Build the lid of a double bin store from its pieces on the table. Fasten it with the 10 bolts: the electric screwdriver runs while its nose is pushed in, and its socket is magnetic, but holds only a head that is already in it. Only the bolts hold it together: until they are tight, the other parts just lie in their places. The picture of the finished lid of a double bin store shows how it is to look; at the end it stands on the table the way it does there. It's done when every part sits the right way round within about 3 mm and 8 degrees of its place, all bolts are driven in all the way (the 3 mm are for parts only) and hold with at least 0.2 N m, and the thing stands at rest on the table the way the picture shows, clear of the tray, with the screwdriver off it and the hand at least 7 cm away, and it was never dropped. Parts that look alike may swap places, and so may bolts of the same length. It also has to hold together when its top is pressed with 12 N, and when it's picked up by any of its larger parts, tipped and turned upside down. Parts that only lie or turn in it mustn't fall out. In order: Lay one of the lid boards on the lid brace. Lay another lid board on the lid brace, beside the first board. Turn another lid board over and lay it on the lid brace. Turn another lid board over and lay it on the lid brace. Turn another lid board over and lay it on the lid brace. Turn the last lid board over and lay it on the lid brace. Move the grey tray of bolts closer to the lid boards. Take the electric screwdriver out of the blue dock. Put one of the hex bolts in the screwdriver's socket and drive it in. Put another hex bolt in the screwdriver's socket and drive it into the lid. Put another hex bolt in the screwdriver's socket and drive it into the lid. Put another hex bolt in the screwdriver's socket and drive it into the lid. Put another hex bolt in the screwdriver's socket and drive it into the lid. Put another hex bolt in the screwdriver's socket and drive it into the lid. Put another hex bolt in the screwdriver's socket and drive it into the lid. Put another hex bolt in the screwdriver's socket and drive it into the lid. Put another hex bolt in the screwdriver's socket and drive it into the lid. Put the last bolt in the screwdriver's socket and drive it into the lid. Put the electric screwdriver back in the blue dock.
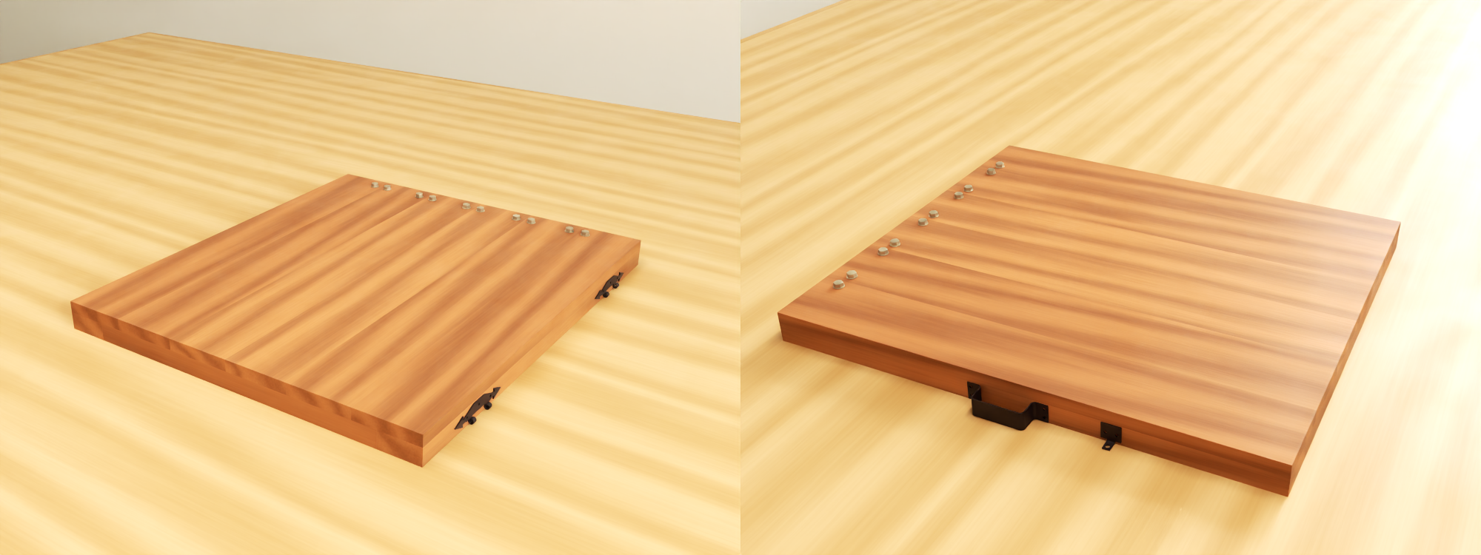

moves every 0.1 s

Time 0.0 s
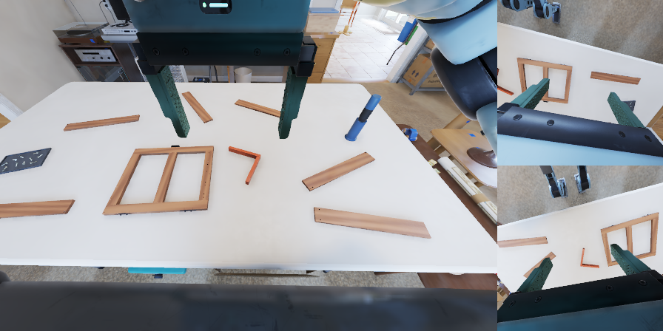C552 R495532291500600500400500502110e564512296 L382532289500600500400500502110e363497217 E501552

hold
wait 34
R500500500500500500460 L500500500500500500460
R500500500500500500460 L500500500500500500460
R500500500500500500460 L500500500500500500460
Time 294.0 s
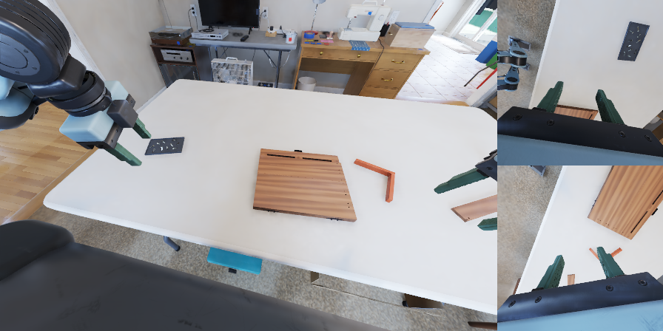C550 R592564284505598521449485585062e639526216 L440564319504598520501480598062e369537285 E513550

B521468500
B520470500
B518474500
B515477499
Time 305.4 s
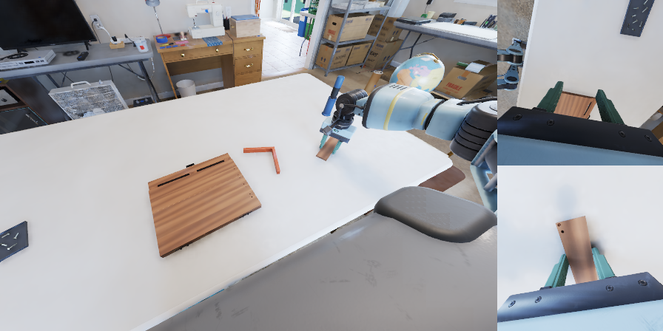C550 R585623378500600500423500563044e614546310 L401565267492598519443480580062e364538198 E477550

R500500500500500500490
R500500500500500500490
R500500500500500500490
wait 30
R500498500
R501489500
R501478500
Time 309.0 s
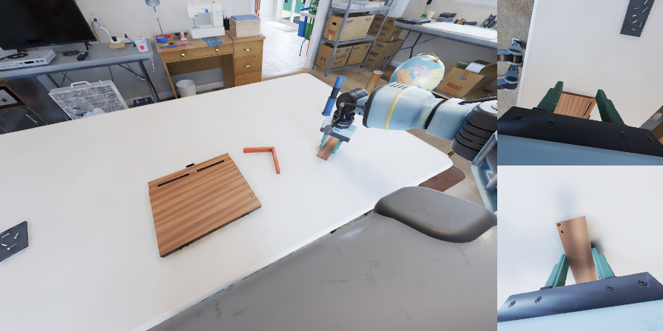C550 R585621378500600500423500563044e614545310 L401565267492598519443480580062e364538198 E477550

R499467498
R495459496500500501500
R487456492499500503500
R479457487497500506500
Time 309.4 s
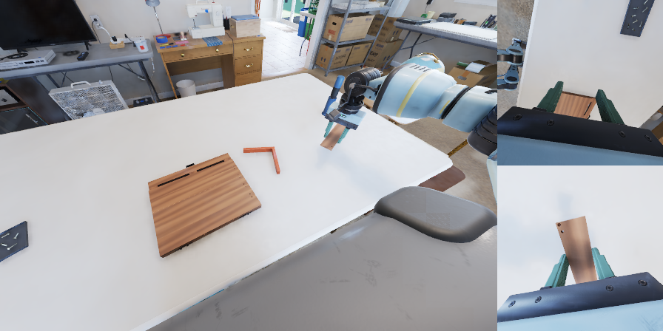C550 R582604376498600500423499564044e617540307 L401565267492598519443480580062e364538198 E477550

R469465482496500508500e503488498
R461472478495500510500
R457475475494499512500
R456475475494499514500 L501500502
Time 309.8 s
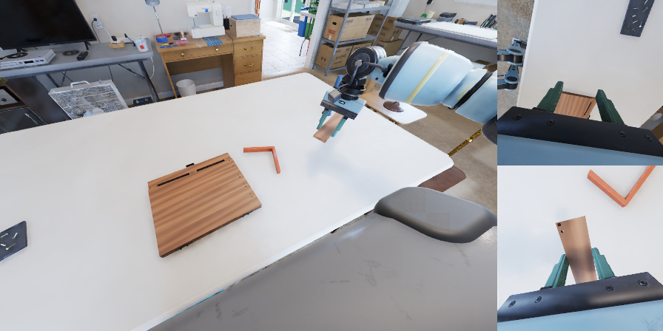C550 R566590367483598493423492564044e618536306 L401564267492598519443480580062e364538198 E477550

R455476475493499516500 L506502509502502497500
R454477475493500517500 L511504518503505492500
R454476476493500517500 L516506526506508488500
R455475476493499517500e498497501 L520507531508510484500
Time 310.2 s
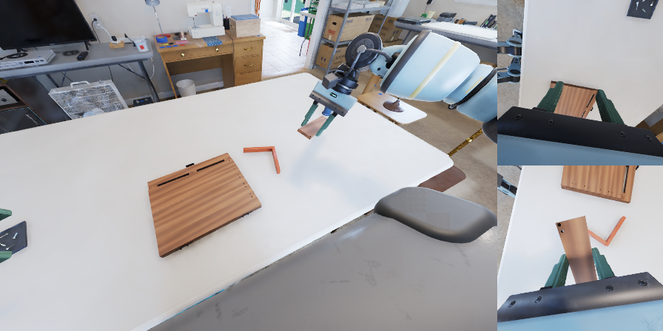C550 R546579356460590483426480565044e618536306 L405566275504597524447482583062e364540201 E477550

R456475474492499518500 L521507531510512482500
R457476474492500519500 L520507530511513481500
R458476475492500519500 L520507528512512481500
R457472476492500519500 L519504528513511481500
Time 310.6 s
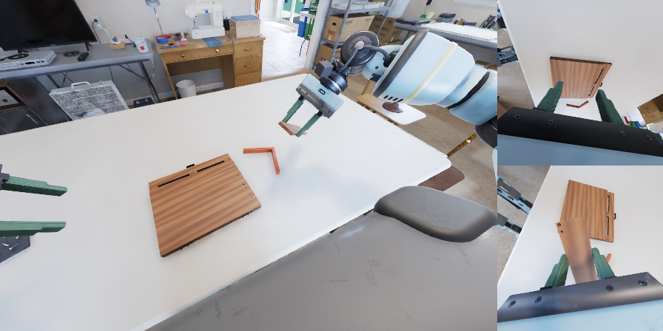C550 R527570345438574473433468567044e617538307 L414570288535587534457482589062e364546202 E477550

R458473476492500519500e497502503 L518503526514511481500
R459474476493499519500 L518502526514511481500
R458472476493499519500 L518501525515511482500
R457471477493500519500 L517501525515510482500e505520509
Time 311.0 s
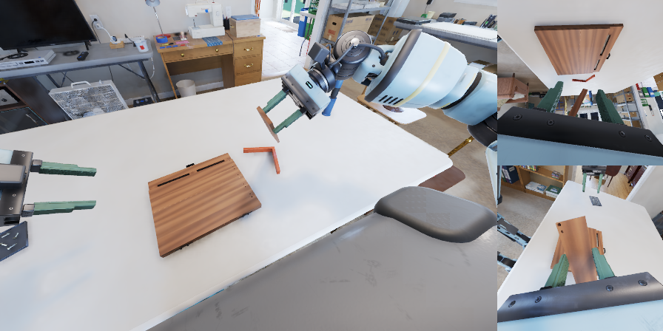C550 R509557334421550465443458570044e615538309 L422570299563565542467474591062e366554205 E477550

R457473477493501518500 L516503525515509482500
R457473476493500517500 L517502525516508482500
R458473476493500516500e482506512 L517502525516508482500
R458472477494500515500 L517502527516507482500
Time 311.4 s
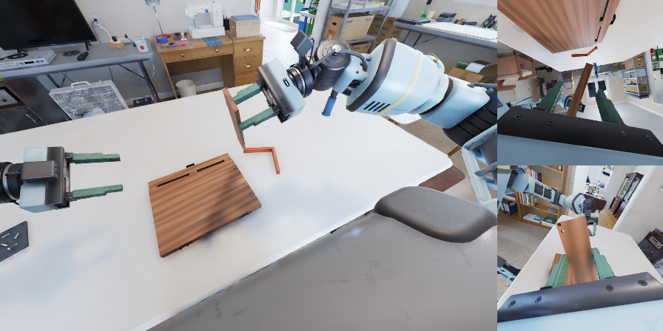C550 R490545324411525461454452575044e609541314 L430571310583535543470462588062e370567212 E477550

R459474478495500513500 L519502530516506482500
R461476479495501512500 L520502531516506483500
R466479481496501510500 L523502527512504488500e527526530
R474483484497500508500 L524502521507502493500
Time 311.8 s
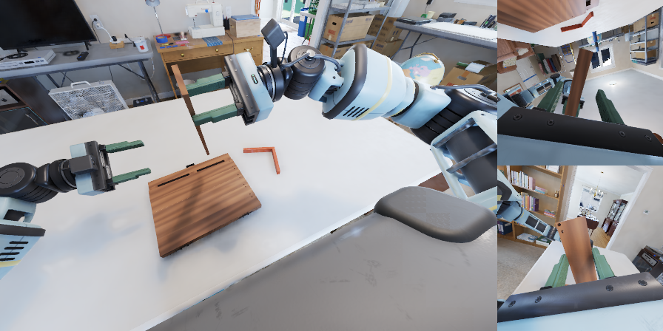C550 R473534314408506461463450578044e598544320 L439572323592504540467451581062e382582225 E477550

R481487486498500505500 L519500514
R487492491499500503500 L513500508501500499500
R494495496 L506500503
R498499499
